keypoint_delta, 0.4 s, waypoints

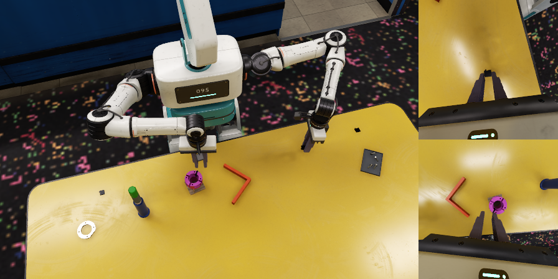R -92 1224 683, 1 100 1, -100 1 0, 22. L 346 1321 807, -9 100 -3, -2 3 100, 21. Base. Camera 1379, -4 84 54, 100 5 0

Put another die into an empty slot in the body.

R519470495497500510500500486 L449496482430484475435480484 B500500500
